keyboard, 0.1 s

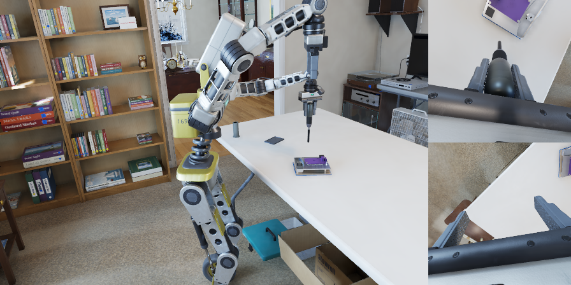R 313 213 1115, 0 100 0, 16 0 99, 110. L 469 544 1693, -1 100 0, -99 -1 -17, 36. Base. Camera 1580, -3 37 93, 100 8 0

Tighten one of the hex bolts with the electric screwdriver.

L> d15 f2 s17 e1 x16
